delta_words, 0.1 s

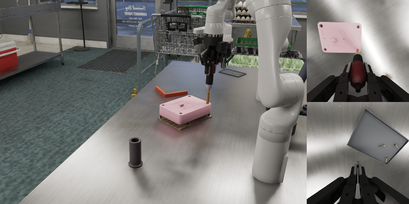R 442 513 1813, 1 100 -9, 96 -3 -28, 2. L 239 353 1195, 0 100 2, 75 -1 66, 29. Camera 579, 0 39 92, 100 0 0

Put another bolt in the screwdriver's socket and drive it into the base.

R left 26 up 7 near 29 tipnear 3 ccw 14 tipleft 2 close 2 L up 1 close 29
